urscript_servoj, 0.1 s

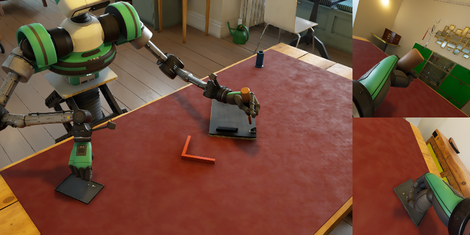R joints 44 56 -49 116 24 -93 85, 507 -276 801, 0 0 -100, 78 -63 0, 0, tips 17 41 106, 19 50 108, 6 44 64, -10 43 58, -22 41 52. L joints 40 31 -21 82 -25 -26 126, 754 298 948, 87 -42 -27, -49 -81 -32, 0, tips 14 -49 121, 24 -44 123, 5 -47 123, -9 -33 64, -21 -36 65. Torso joints 206. Base. Camera 1409 -653 1720, -62 54 -58, 66 75 0
servoj([0.7759, 0.9709, -0.8465, 2.0319, 0.4259, -1.6201, 1.4843]) # right
rq_move(255) # right
set_thumb([0.017, 0.041, 0.106]) # right
set_index([0.019, 0.050, 0.108]) # right
set_middle([0.006, 0.044, 0.064]) # right
set_ring([-0.010, 0.043, 0.058]) # right
set_little([-0.022, 0.041, 0.052]) # right
servoj([0.6968, 0.5360, -0.3706, 1.4254, -0.4346, -0.4510, 2.1924]) # left
rq_move(255) # left
set_thumb([0.014, -0.049, 0.121]) # left
set_index([0.024, -0.044, 0.123]) # left
set_middle([0.005, -0.047, 0.123]) # left
set_ring([-0.009, -0.033, 0.064]) # left
set_little([-0.021, -0.036, 0.065]) # left
set_torso([0.206])
set_base([0.000, 0.000, 0.0000])

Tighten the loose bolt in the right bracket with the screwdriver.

servoj([0.7750, 0.9721, -0.8461, 2.0331, 0.4261, -1.6197, 1.4850]) # right
set_thumb([0.020, 0.055, 0.097]) # right
set_index([0.022, 0.037, 0.098]) # right
set_little([-0.021, 0.041, 0.052]) # right
servoj([0.6996, 0.5460, -0.3770, 1.4309, -0.4153, -0.4590, 2.1858]) # left
set_thumb([0.007, -0.064, 0.113]) # left
set_index([0.019, -0.035, 0.119]) # left
set_middle([0.005, -0.034, 0.115]) # left
set_ring([-0.009, -0.037, 0.060]) # left
set_little([-0.021, -0.039, 0.059]) # left
set_base([0.000, 0.000, 0.0001])
